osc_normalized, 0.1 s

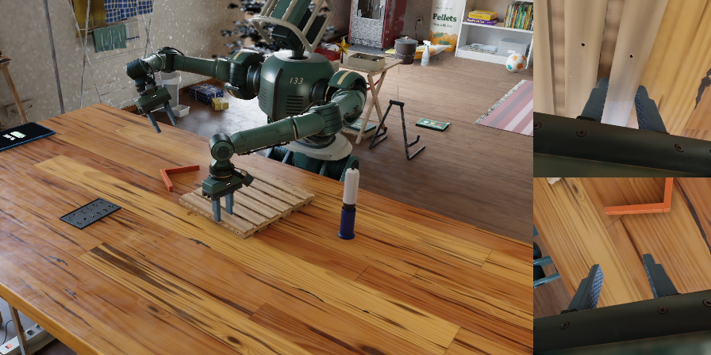R 384 -292 894, -11 45 -89, 93 -28 -25, 54. L 580 131 791, -1 0 -100, 99 -12 -1, 35. Base. Camera 1591 1013 1592, -72 -52 -45, -59 80 2

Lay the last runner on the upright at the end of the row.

[0.000, 0.000, 0.000, 0.000, 0.000, 0.000, 0.02, 0.000, 0.000, 0.000, 0.000, -0.008, 0.001, 0.11, 0.000, 0.000, 0.000]
